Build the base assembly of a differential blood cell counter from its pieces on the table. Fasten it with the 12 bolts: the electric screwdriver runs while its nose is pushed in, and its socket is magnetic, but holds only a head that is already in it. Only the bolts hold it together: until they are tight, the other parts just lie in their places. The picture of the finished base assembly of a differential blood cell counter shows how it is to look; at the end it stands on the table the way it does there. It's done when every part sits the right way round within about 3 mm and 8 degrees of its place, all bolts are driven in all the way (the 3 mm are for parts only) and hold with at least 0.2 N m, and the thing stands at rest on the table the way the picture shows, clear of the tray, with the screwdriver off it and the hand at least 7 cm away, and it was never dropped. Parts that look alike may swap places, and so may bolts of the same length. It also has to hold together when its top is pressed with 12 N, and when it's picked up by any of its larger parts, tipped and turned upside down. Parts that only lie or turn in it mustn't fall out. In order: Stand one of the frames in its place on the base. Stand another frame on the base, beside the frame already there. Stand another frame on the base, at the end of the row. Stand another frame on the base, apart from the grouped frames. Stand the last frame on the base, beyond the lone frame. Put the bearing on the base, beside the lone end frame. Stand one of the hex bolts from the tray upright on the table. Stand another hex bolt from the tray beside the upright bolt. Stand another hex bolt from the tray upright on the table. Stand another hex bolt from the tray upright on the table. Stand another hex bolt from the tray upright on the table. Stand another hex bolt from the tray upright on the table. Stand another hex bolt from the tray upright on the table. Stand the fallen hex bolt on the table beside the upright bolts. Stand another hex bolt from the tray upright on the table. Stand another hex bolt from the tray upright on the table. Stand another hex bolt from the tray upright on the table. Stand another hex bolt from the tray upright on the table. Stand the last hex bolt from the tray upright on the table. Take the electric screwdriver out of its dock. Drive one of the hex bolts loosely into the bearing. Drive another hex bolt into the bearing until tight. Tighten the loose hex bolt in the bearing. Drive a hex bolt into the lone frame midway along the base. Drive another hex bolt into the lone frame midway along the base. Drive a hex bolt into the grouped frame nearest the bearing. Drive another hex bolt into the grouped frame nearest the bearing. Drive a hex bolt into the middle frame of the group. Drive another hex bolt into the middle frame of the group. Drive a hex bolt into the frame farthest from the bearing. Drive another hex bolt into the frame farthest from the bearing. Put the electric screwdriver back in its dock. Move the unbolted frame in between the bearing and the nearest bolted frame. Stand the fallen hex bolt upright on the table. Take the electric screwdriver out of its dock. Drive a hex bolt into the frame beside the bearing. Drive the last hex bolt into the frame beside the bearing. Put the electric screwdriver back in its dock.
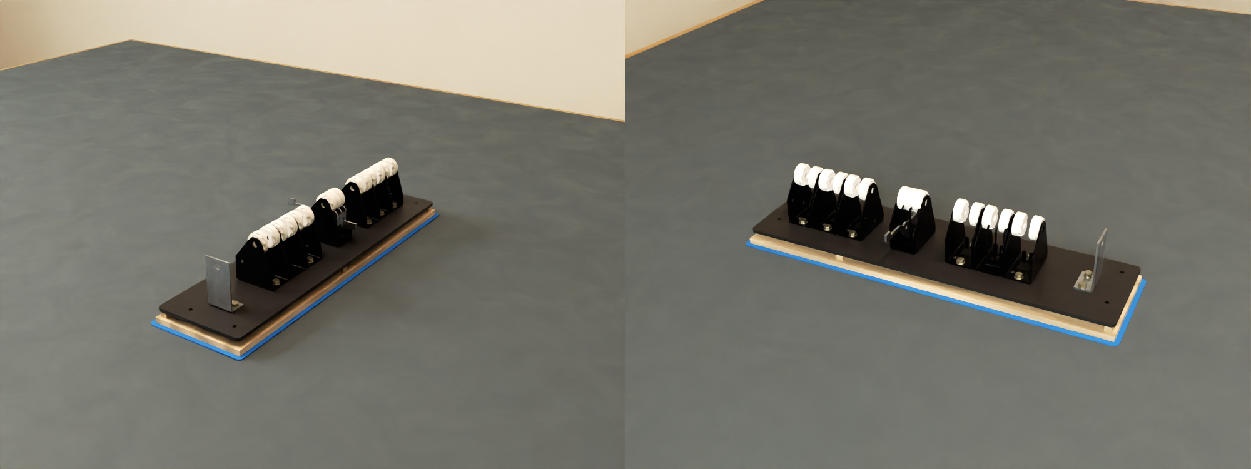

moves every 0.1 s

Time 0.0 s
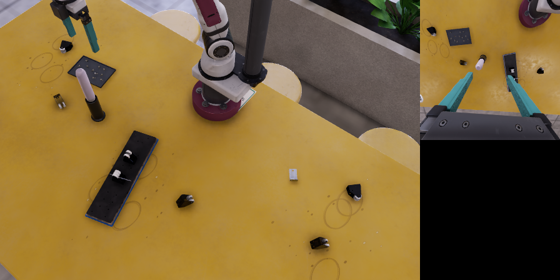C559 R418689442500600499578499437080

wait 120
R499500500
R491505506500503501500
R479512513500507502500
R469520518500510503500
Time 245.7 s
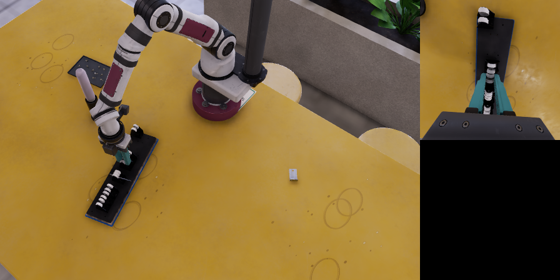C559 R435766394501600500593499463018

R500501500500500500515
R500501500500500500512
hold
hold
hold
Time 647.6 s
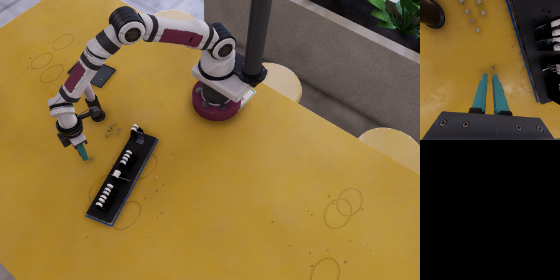C559 R400771403496600497558500418011

R464489522500528499500
R463490527500530500500
R463492531500530500500
R465493534501530500500
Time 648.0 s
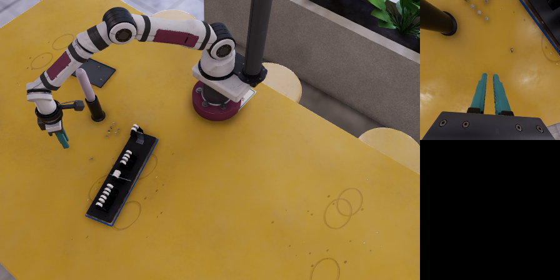C559 R386767413496600498521499402014

R467494536501530500500
R470495538501530500500
R474496539500530501500
R479496540500530501500
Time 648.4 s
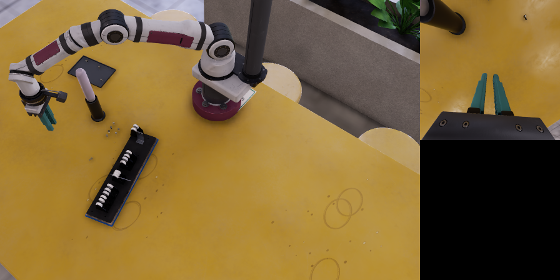C559 R373765428497600500478500402014

R483495541501529500500
R487497543501529500500
R490499545501530500500
R496500546501530501500
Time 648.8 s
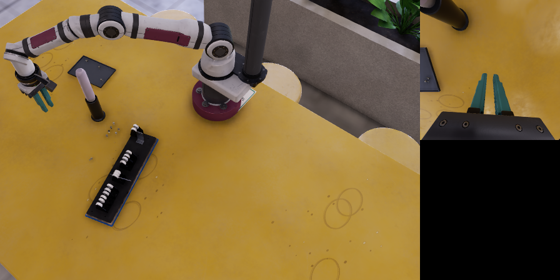C559 R368763446498600502440500420014

R503501547501530500500
R507503546501529500500
R508506545501529500500
R511507544501530500500
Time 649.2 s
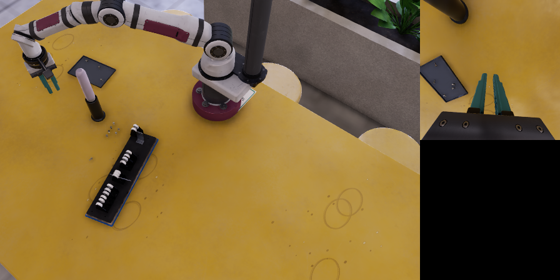C559 R370765465499600503412501452014

R514507544501530500500
R518506543502530500500
R522507542502529500500
R525509539501529500500
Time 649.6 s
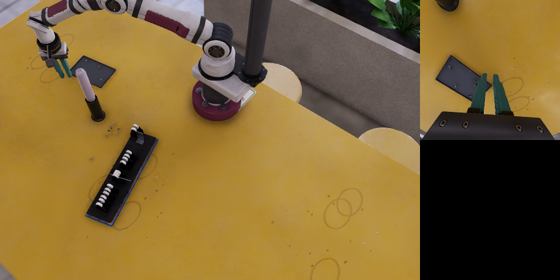C559 R377767483500600505400501493014

R527511535501527500500
R523509527501521500500
R516505517501513499500
R509503508501507499500
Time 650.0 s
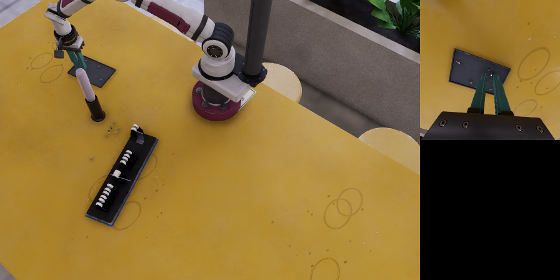C559 R386771494502600505403500523014

hold
hold
hold
hold
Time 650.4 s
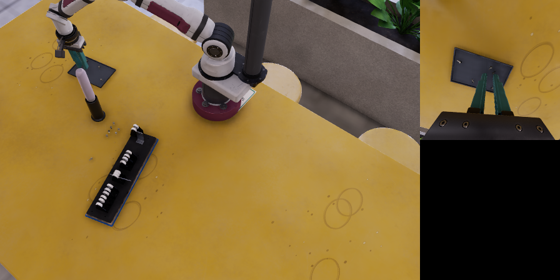C559 R387771495502600506403501526014

hold
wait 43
R499501498
R499503494
R499506491
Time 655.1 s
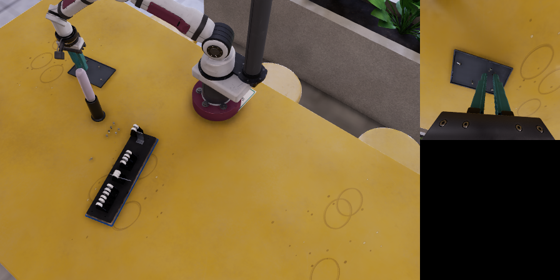C559 R386772493502600506403501526014

R498508490
R498509491
R499509494
R500507497
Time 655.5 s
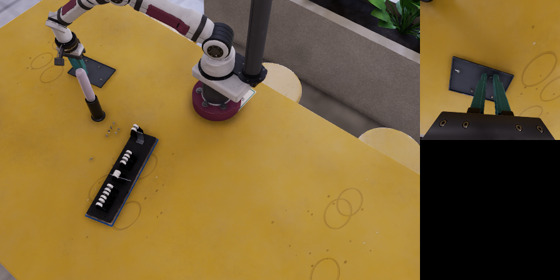C559 R386776490503600506403501526014

R500504499500500500493
hold
hold
hold
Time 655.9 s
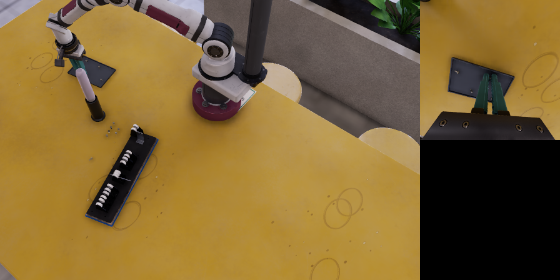C559 R386776490503600506403501526006

R500500500500500500497
hold
hold
R500498500500500500506
R501494500
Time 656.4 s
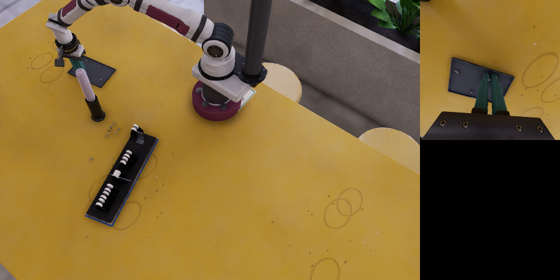C559 R386776490502600506403501526006

R505493501
R511494504
R515497505
R516500504
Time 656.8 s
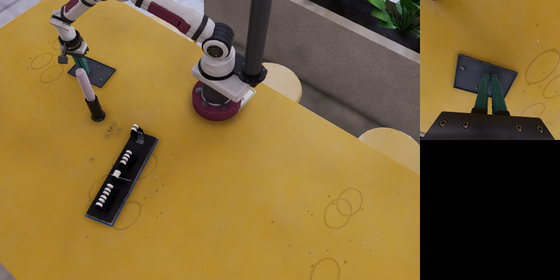C559 R389774491502600506403500526006

R513503503
R508506502
R503506501
R500504501500500500514
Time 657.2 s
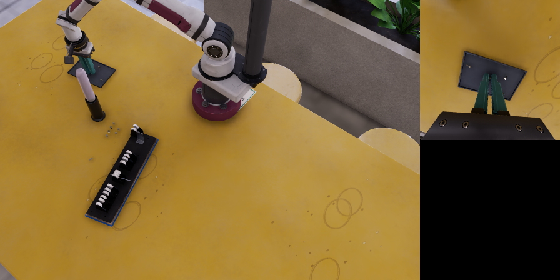C559 R393776492503600506403501526006

R499502500500500500508
hold
R500500500
hold
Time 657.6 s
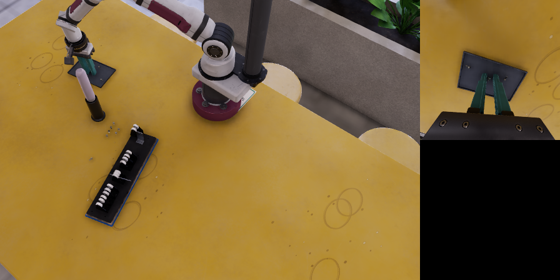C559 R393776492503600506403501526014

hold
hold
R500498500
R499494500
R499490501500501500500
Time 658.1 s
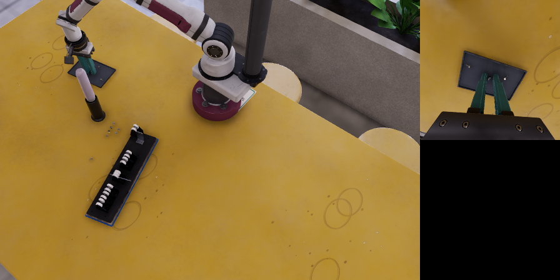C559 R393775492503600506403501526014

R500487501500504500500
R502486502500511500500
R503485504500520500497
R504491506500526500507
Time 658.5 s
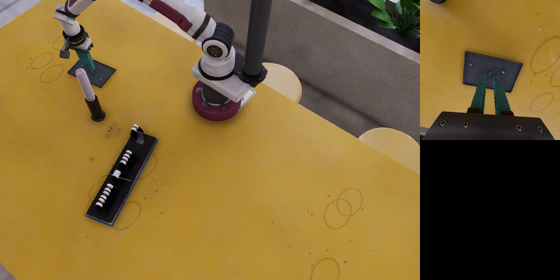C559 R393770493503600506408500540014

R504500506500527500500
R503506504500523500500
R502507503500516500500
R501505502500509500500
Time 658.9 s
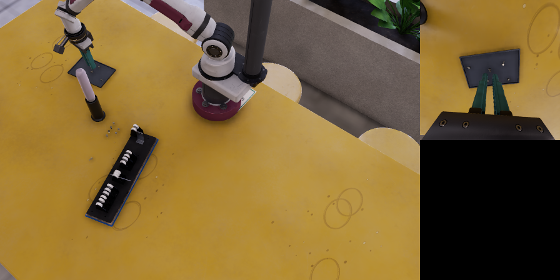C559 R395771495505600505426501567011

hold
hold
hold
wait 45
R497499497500497500500
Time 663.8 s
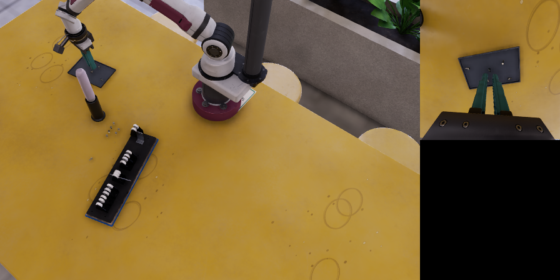C559 R395771495505600504428501569011

R489496491500489500500
R481493484499481500500
R474491477499476500500
R472491473499473500500
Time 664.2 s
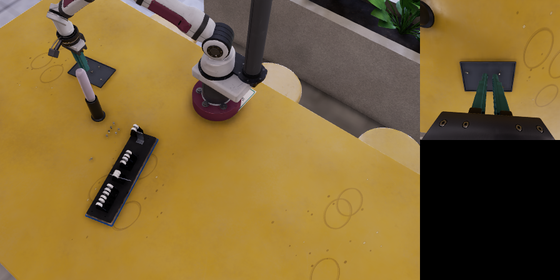C559 R388769489504600505414501551011

R474492469499471500500
R478493467499470500500
R481492465498470501500
R483492464498471501500
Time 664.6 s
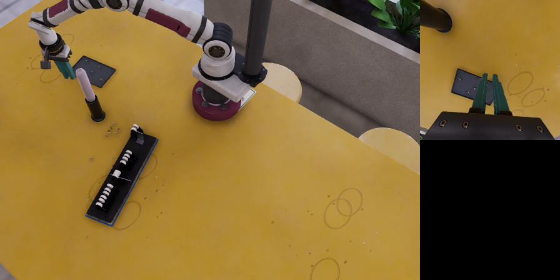C559 R379765476503600505401502512011

R485493465499471501500
R487495466499471500500
R488496466499471500500
R490496465499471501500
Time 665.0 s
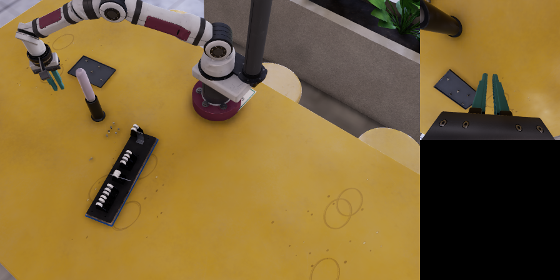C559 R373763462501600504404502471011

R494496463499471501500
R498497462499471500500
R501498462499471500500
R504499462499471500500
